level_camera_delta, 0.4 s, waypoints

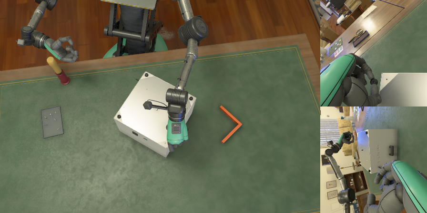R -349 998 649, 94 -31 14, 31 64 -70, 13, tips 18 27 107, 17 66 108, 7 44 74, -10 40 66, -22 39 60. L 40 1080 274, -2 100 1, -3 -1 100, 3, tips 18 -34 106, 18 -61 107, 7 -43 68, -10 -41 61, -21 -40 55. Base. Camera 1296, 0 93 36, 100 0 0

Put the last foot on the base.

R500499501t500500500i500500500m500499499r500500500l500500500 L501511495500499498498t501499500i500501500m500500500r500500500l500501500 B500500500
